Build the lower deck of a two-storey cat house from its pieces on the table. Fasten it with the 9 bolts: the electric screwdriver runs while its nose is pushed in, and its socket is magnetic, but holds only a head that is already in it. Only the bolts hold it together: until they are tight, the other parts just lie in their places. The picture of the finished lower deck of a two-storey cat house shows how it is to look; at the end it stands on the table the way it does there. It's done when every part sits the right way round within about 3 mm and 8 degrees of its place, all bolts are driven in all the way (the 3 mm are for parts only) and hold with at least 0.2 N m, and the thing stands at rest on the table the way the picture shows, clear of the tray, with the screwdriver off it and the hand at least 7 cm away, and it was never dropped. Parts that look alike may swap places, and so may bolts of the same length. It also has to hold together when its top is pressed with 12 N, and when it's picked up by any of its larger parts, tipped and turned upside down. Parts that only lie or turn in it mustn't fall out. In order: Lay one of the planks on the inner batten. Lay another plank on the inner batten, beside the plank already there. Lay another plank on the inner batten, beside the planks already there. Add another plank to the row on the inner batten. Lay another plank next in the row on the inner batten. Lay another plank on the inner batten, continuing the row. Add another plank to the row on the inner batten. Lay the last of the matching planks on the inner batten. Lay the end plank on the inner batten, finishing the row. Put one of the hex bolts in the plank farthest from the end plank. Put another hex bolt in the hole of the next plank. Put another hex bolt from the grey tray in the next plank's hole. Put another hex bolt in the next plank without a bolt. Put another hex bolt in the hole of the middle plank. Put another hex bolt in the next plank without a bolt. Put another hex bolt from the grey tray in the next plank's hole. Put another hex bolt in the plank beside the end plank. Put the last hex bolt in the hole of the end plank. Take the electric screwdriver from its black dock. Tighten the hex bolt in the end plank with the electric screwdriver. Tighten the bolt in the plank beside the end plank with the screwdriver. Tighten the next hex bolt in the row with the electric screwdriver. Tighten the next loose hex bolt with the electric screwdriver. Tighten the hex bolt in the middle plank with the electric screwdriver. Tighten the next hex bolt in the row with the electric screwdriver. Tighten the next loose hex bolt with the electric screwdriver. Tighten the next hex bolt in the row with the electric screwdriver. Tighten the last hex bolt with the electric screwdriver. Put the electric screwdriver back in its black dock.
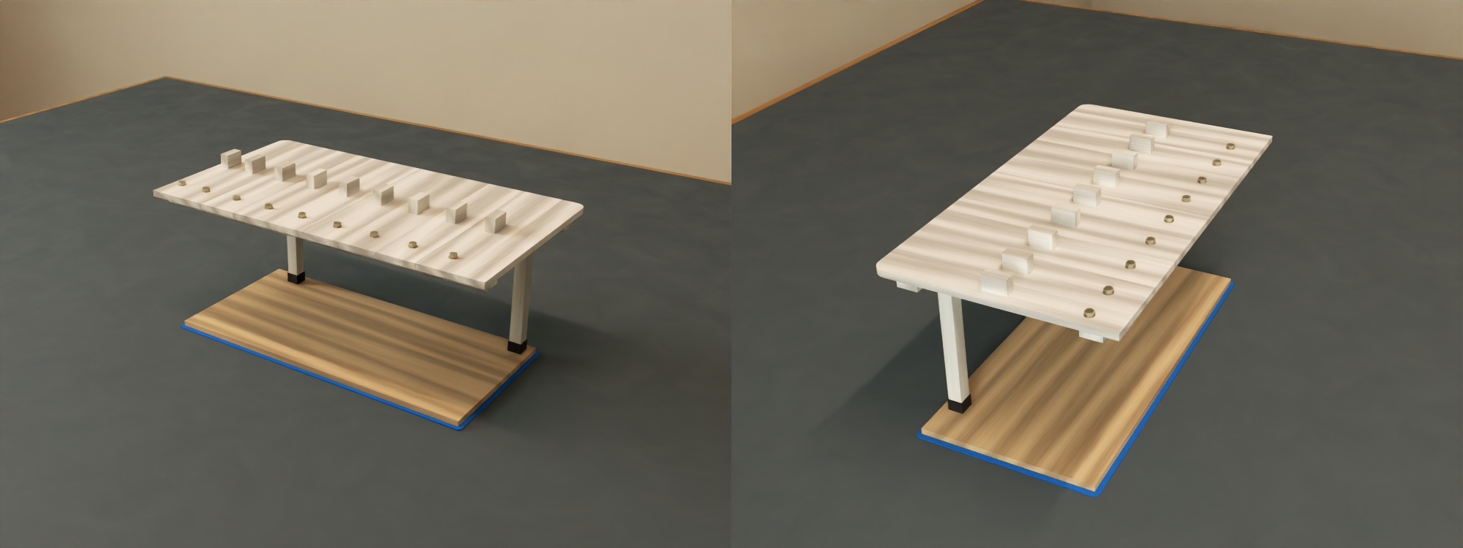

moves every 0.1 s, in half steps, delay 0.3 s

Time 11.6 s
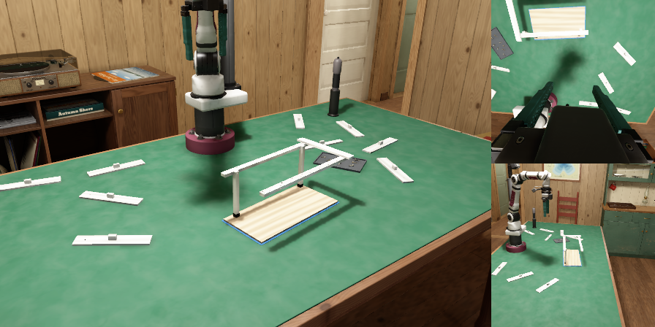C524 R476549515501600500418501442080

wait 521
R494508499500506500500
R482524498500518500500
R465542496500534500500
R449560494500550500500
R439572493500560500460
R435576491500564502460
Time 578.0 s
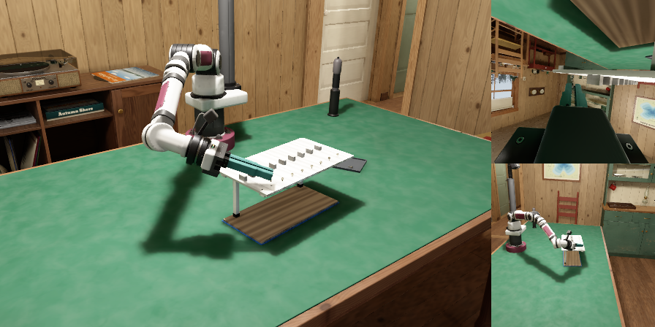C524 R514602461595531492508500600006

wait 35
R500500500502502500500
R500502500508504499500
R500502500514504498500
R500502500516504498500
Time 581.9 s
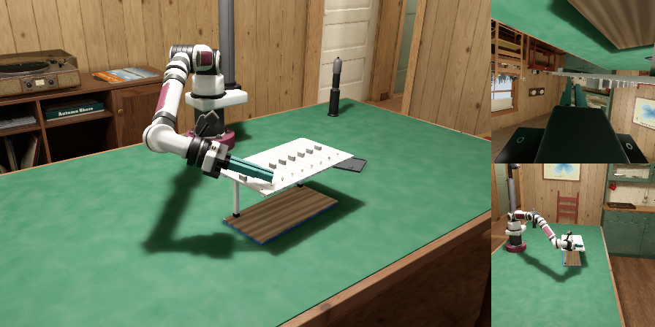C524 R514603461595531492508501600006

R500502498516506498500
R500502498516506496500
R500504500514504496500
R500504500508502499500
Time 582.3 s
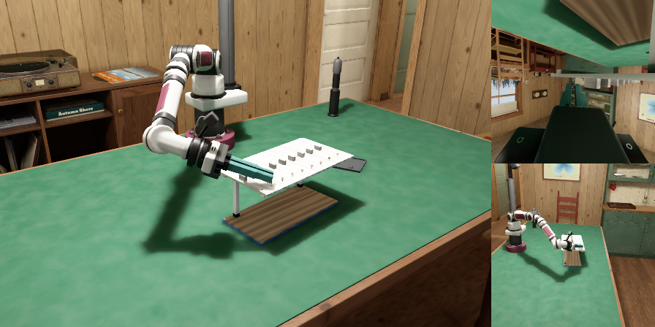C524 R514603461595531492510492599006

hold
R500502500
hold
R500504500
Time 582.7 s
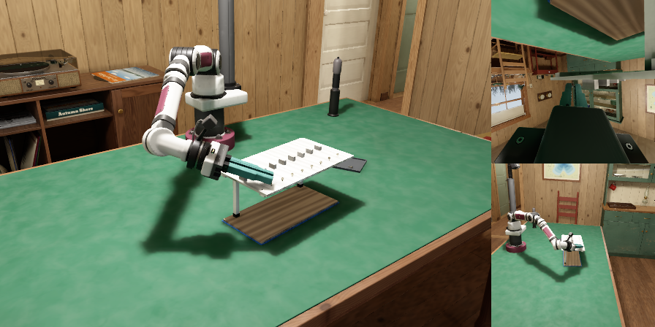C524 R514604461595530492513483598006

R500506500
R500506500
hold
R500506502
hold
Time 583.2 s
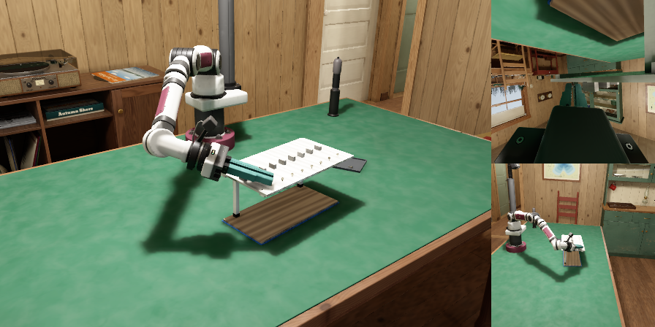C524 R514604461595530492513483598006

hold
hold
hold
hold
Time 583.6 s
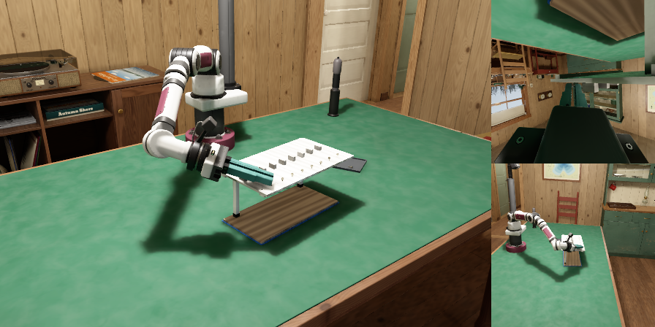C524 R514604461595529492513483598006

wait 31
R500504500
R500500500
R500496500
hold
R502498502
hold
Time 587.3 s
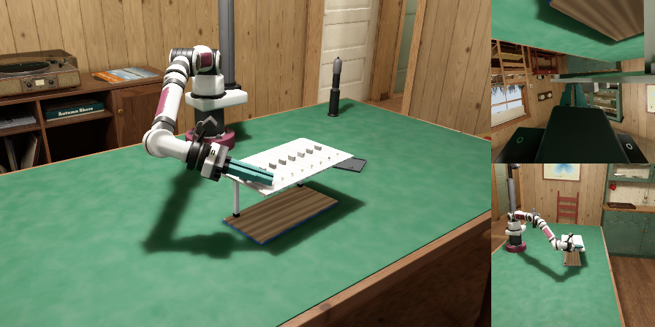C524 R514604461595530492513483598006

R500502500
R500504500
R500506500
hold
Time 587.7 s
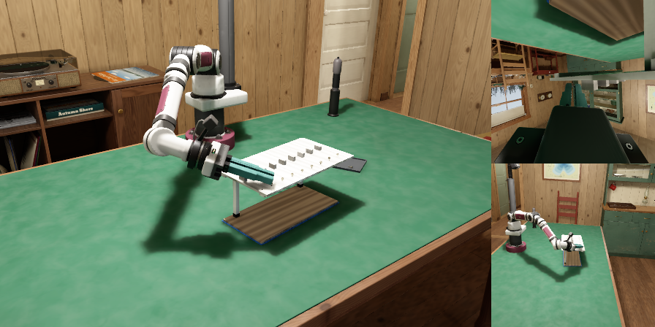C524 R515604461595530492513483598006

R498504500
hold
R500502500
hold
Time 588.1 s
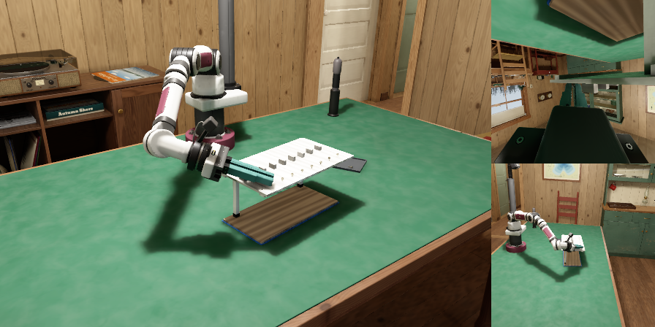C524 R515605461595530492513483598006

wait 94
R500500500500500500514
R500500500500500500506
hold
hold
R498496500498500500500
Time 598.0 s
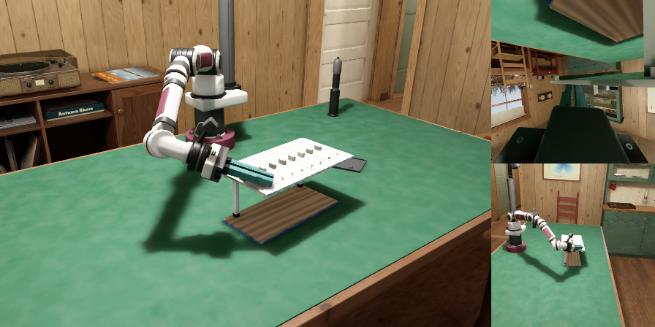C524 R514605461595530492513483598006

R496484502496498500500
R495472511490492503500
R509474527477480511500
R523482540464468516500
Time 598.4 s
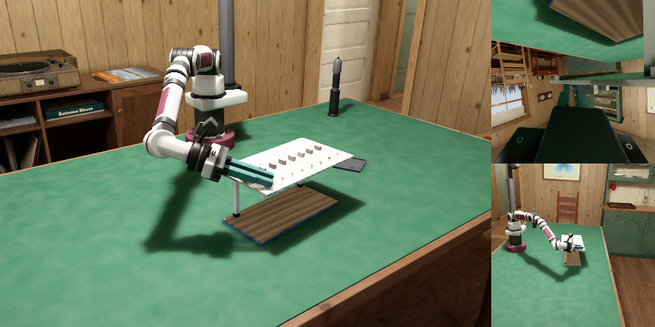C524 R514604462595530492513484598012

R530488549454460517500
R532490551452456517504
R532492553453454515500
R532492551453454515500
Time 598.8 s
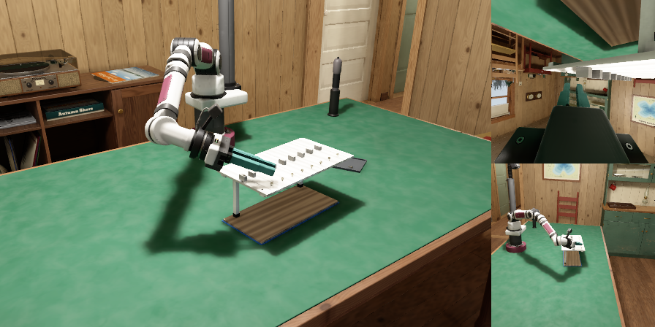C524 R517600467593537500498504600012

R530492551455452511497
R532492551455450511500
R532494549457448509500
R529496547456448507500
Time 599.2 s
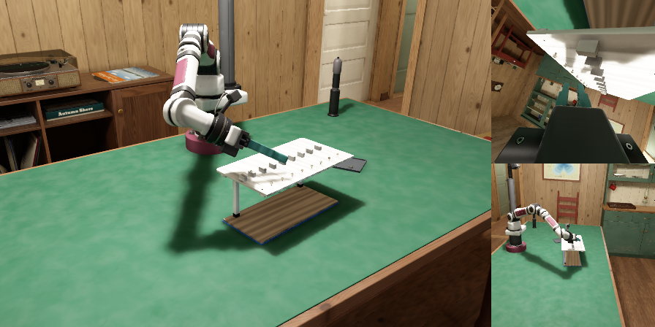C524 R523598478586550513466535587016

R527496547458448505500
R527496547458448505500
R529498545460446502500
R529498543462444502500
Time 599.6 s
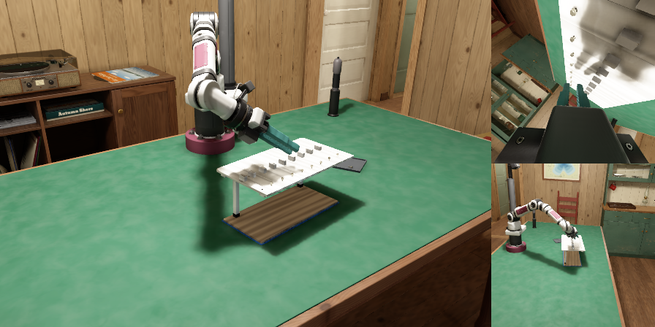C524 R529597487577560523440553560013

R527498543464444500500
R527500543464444500500
R525500544466444498500
R525500542468444498500
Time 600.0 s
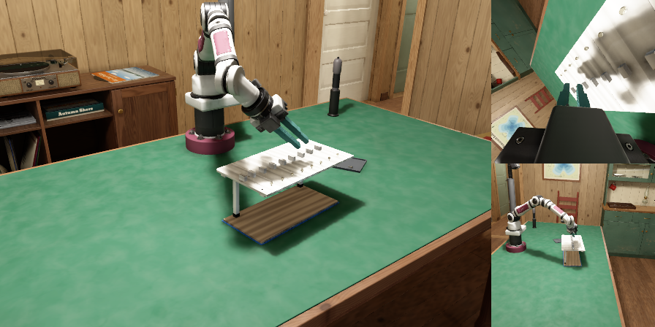C524 R535597496565569531424564516013

R525500542467442496500
R527500541469442495500
R527500541471442495500
R525504540471442495500
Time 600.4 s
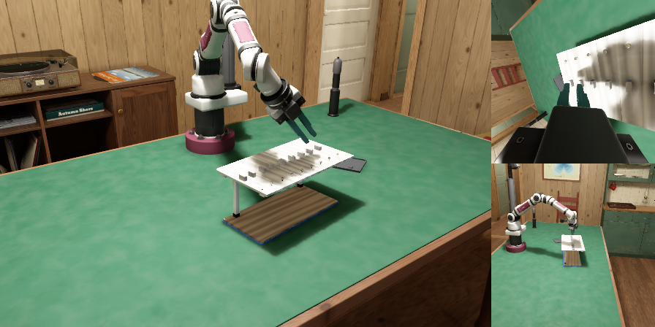C524 R540597505552578536428562469013

R525504540471440493500
R527506539473440493500
R526508537475440495500
R526508537475440495500
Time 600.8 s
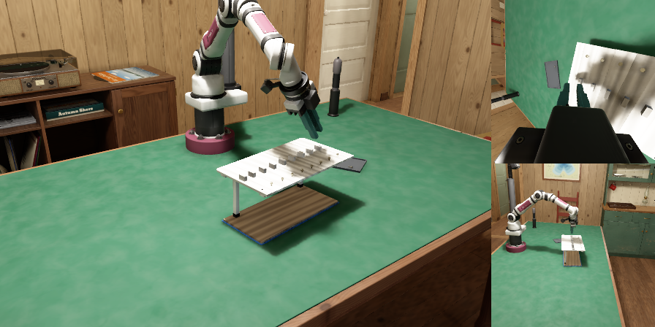C524 R546597513539584537452553430013

R527510539477438492500
R527514539479438492500
R526516537479438494500
R526516537479438494500
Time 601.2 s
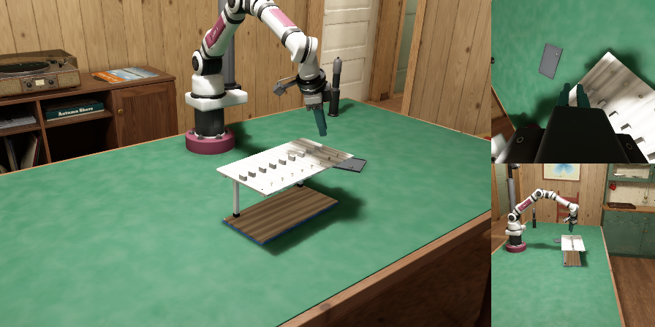C524 R551599521528590535491538408013

R526518535481438492500
R526522535483438492500
R526526535483438494500
R526528535483438494500
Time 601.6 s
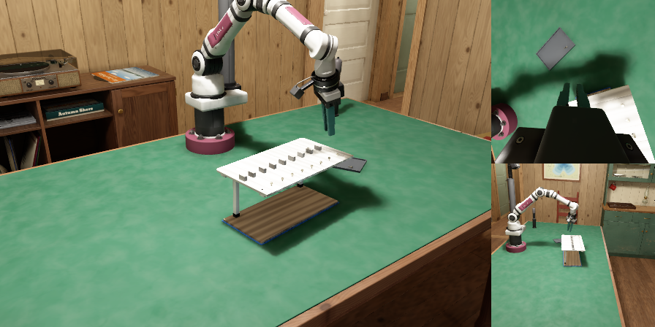C524 R557602529517594530535523409013

R526530533483436494500
R526534533485436494500
R526536535485436494500
R526540535485436494500
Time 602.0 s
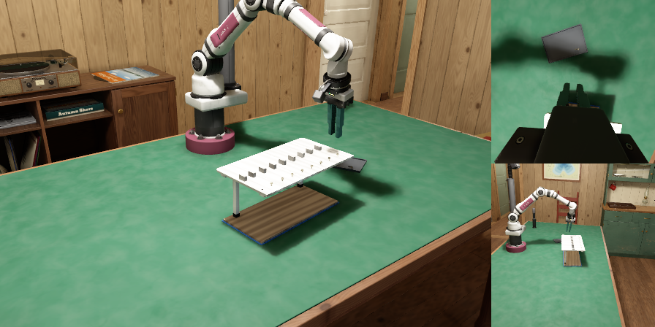C524 R562607537509597524572510432013

R528542535485436496500
R528544533487438495500
R528544535487436495500
R528544535487436495500
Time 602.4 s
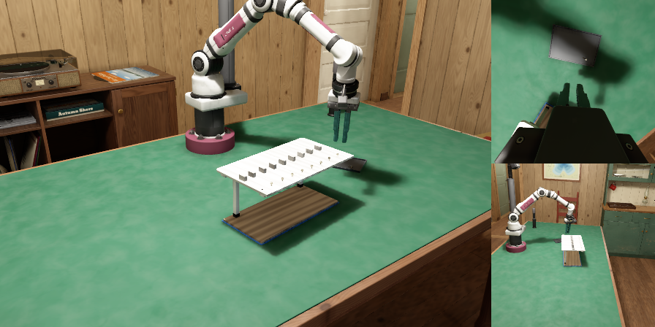C524 R568615544503599516596501472013

R528544535490436497500
R526544533490438497500
R523542528490444497500
R519540522492456497500
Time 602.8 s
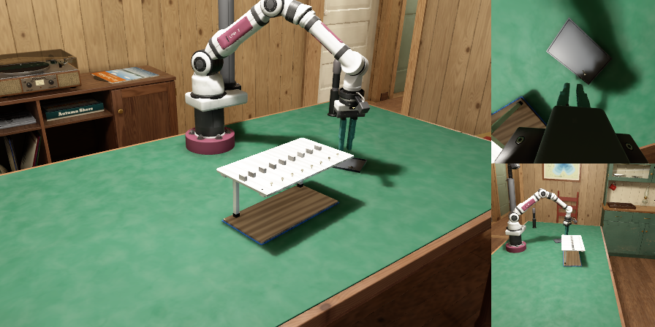C524 R574624551500600507598498518013

R511536513496476498500
R505532506
R500518500
hold
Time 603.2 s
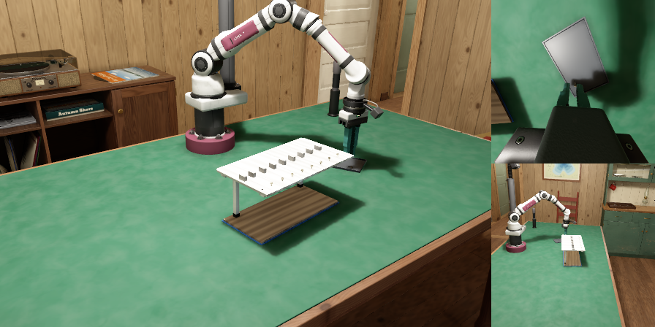C524 R579633557500600500584500555013

hold
hold
hold
hold
